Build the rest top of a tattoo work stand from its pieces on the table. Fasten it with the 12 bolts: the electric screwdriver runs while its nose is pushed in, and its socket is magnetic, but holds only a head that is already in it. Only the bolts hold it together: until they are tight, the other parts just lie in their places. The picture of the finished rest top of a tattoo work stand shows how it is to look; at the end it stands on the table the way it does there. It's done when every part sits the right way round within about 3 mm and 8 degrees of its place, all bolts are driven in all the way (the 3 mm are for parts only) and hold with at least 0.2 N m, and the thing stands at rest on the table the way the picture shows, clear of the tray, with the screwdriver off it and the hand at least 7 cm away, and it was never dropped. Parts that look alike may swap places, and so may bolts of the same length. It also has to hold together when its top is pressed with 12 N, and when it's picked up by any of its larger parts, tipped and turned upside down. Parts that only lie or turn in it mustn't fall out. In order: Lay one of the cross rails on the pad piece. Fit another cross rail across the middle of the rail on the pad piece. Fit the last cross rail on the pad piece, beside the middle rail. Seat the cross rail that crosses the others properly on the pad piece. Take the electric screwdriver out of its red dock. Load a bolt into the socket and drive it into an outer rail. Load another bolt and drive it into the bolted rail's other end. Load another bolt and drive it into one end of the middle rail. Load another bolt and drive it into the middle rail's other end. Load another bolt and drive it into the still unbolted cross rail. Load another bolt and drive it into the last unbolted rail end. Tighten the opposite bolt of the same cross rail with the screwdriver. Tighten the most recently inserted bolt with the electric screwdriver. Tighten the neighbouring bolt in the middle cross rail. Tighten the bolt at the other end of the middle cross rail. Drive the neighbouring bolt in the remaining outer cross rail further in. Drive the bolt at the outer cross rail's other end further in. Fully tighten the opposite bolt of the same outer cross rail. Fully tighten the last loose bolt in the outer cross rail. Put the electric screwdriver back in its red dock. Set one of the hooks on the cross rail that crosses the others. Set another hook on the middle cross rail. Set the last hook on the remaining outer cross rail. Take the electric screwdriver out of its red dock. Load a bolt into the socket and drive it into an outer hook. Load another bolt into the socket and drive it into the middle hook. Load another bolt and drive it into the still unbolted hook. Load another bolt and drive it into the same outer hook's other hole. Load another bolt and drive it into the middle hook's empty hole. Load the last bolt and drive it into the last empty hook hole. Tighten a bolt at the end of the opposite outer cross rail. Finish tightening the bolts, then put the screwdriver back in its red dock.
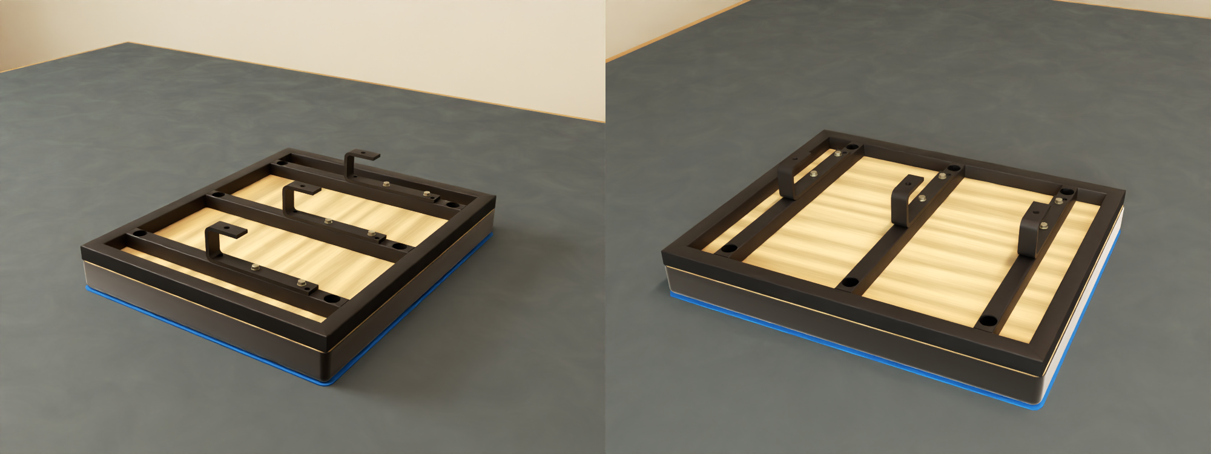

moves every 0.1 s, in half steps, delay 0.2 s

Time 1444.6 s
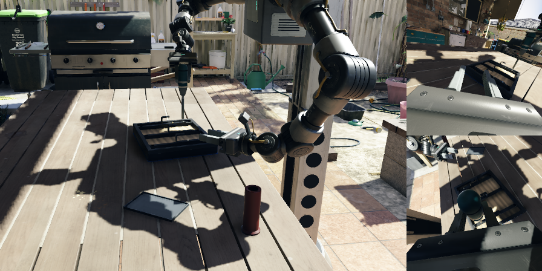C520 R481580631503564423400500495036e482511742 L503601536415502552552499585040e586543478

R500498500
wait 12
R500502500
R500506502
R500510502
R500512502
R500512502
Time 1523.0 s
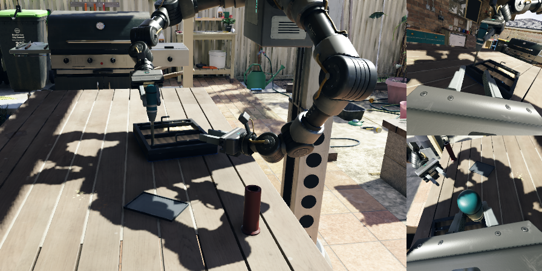C520 R459586566526564428406500466036e464516670 L503601536415502552552499585040e585543477

R500500502
R500510502
R500520502
R500508500500502500500
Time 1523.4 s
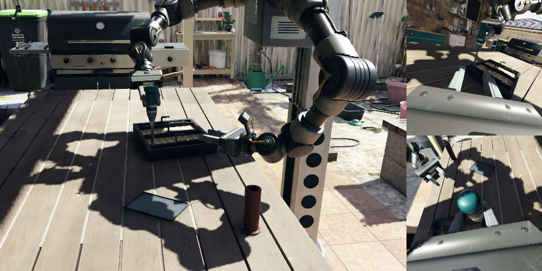C520 R459587566526564428406500466036e464517670 L503601536415502552552499585040e585543477

R502490500
R500486500500502500500
R500492500500502498500
R500492502
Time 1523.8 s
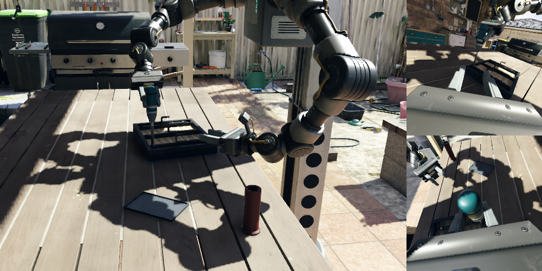C520 R459587566525565428406500467036e464517671 L502601536415502552552499585040e585543477

hold
hold
hold
hold
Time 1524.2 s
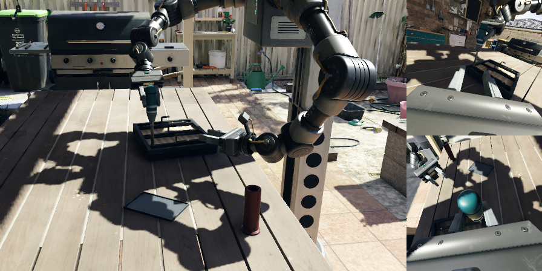C520 R459586566525564428406500467036e464517671 L503601536415502552552499585040e585543477

hold
R500512502500502500500
R500522502
R502510502500502500500
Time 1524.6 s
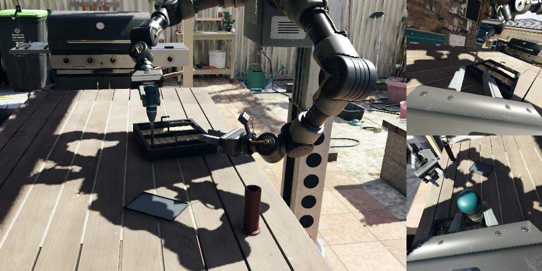C520 R459587566525564428405500468036e464517671 L502601536415502552552499585040e585543477

R502490500
R498500500500500498500
hold
hold
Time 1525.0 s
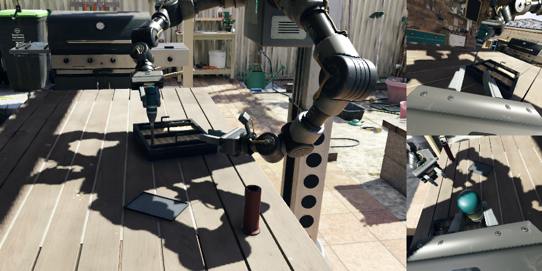C520 R459587566525564427405500468036e464517671 L502601536415502552552499585040e585543477

hold
hold
hold
R502498500500494500500
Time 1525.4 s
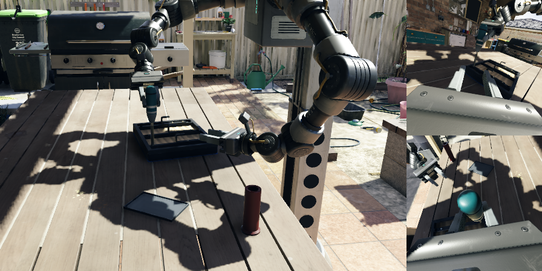C520 R459587566525564427405500467036e464518671 L503601536415502552552499585040e585543477

R502492502500486500500
R502492502500486500500
hold
hold
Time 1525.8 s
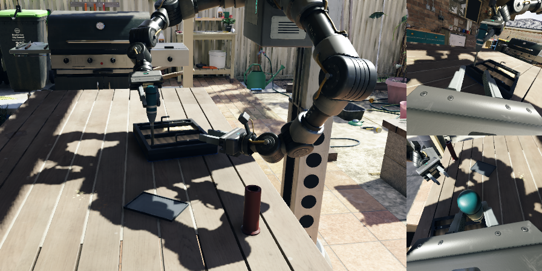C520 R459587566530564429408500461036e464516669 L502601536415502552552499585040e585543477

hold
hold
R500498500
R500498500500498500500
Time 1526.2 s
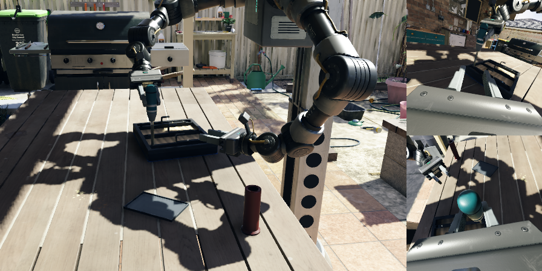C520 R459586566530564429408500461036e464516669 L503601536415502552552499585040e585543477

hold
hold
hold
R500508500500502500500
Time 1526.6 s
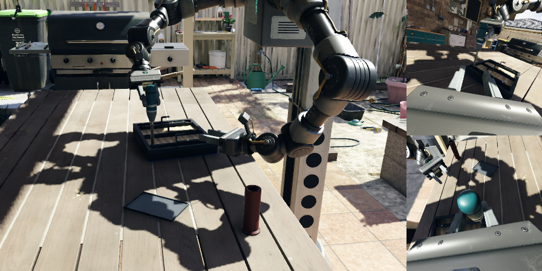C520 R459586566531564430408500460036e464515668 L503601536415502552552499585040e585543477

R500520500
R500514500
R500492500498502500500
R500488500500504500500
R498502500500500500500
